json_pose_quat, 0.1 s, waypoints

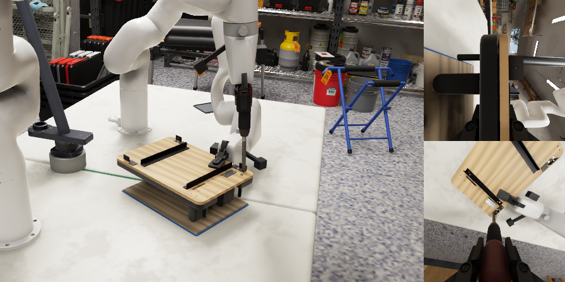R 502 -44 290, 9 5 -99, -30 95 2, 34. L 447 -20 83, -14 -99 -2, -1 -1 100, 24. Camera 670 -1010 610, -22 89 -40, 96 26 5
{"right": {"position": [0.502, -0.044, 0.290], "rotation": [0.050, -0.151, 0.987, 0.020], "gripper": 0.034}, "left": {"position": [0.447, -0.020, 0.083], "rotation": [0.700, 0.711, -0.052, -0.046], "gripper": 0.024}}

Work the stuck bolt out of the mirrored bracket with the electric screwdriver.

{"right": {"position": [0.502, -0.046, 0.289], "rotation": [0.042, -0.146, 0.988, 0.024], "gripper": 0.001}, "left": {"position": [0.444, -0.022, 0.077], "rotation": [0.687, 0.723, -0.049, -0.044], "gripper": 0.000}}
